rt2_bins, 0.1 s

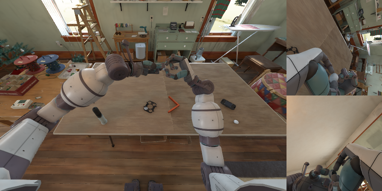R 605 -114 1200, 0 100 0, 71 0 71, 5, tips 24 39 134, 27 72 136, 9 56 79. L 599 -112 1198, -1 -100 1, -71 1 71, 12, tips 24 -33 133, 26 -79 135, 9 -54 85. Base. Head 0 50. Camera 160 0 1493, 64 0 -77, 0 -100 0

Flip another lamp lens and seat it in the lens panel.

0 128 128 128 128 128 128 255 128 128 128 128 128 128 128 128 128 128 128 128 128 128 128 210 128 131 129 127 124 128 128 128 129 128 128 128 128 128
